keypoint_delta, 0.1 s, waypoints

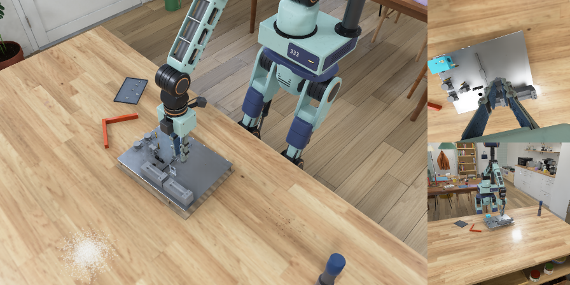R -104 878 722, 0 100 -1, 76 0 -65, 15. Base. Camera 1765, 0 75 66, 100 0 0

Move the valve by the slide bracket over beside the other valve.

R490490505510500488490500512 B500499500
